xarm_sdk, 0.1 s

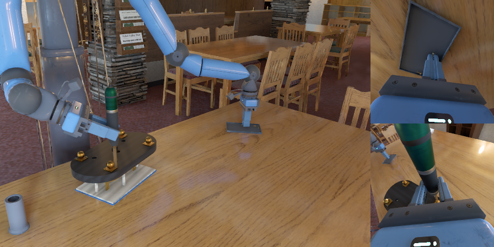R 536 -76 212, 38 82 -43, 91 -42 0, 30. L 346 633 15, 2 -1 -100, -88 48 -2, 2. Base. Camera 1291 -403 573, -74 55 -38, 58 81 3
right.set_servo_cartesian([535.9, -75.9, 212.3, -179.9, -64.4, 65.0])
right.set_gripper_position(270)
left.set_servo_cartesian([346.1, 633.0, 15.1, -179.1, 0.1, -118.9])
left.set_gripper_position(15)
base.move(0.0, 0.0, 0.0)

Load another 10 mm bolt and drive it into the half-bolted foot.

right.set_servo_cartesian([536.7, -75.0, 204.6, -179.7, -63.9, 64.7])
right.set_gripper_position(0)
left.set_servo_cartesian([346.4, 632.5, 12.9, -179.2, 0.0, -118.9])
left.set_gripper_position(0)
base.move(0.0, -0.1, 0.0)
